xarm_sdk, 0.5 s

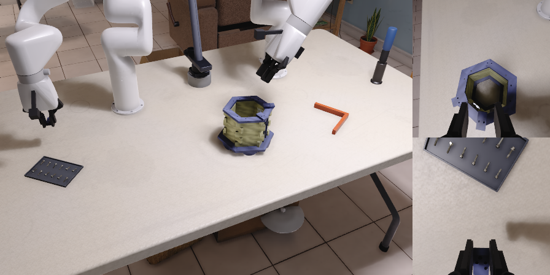R 187 -616 868, 1 3 -100, -25 -97 -3, 20. L 440 34 1016, -2 -57 -82, -98 19 -10, 32. Camera 1307 -566 1572, -72 33 -62, 42 91 0
right.set_servo_cartesian([186.7, -616.2, 868.0, -178.1, 0.2, -14.4])
right.set_gripper_position(187)
left.set_servo_cartesian([439.9, 33.7, 1015.7, -172.8, -34.3, -105.0])
left.set_gripper_position(309)

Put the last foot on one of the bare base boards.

right.set_servo_cartesian([226.9, -507.0, 910.2, -175.4, -0.6, 4.6])
right.set_gripper_position(95)
left.set_servo_cartesian([428.5, 46.2, 1059.4, -169.3, -65.7, -102.4])
left.set_gripper_position(338)
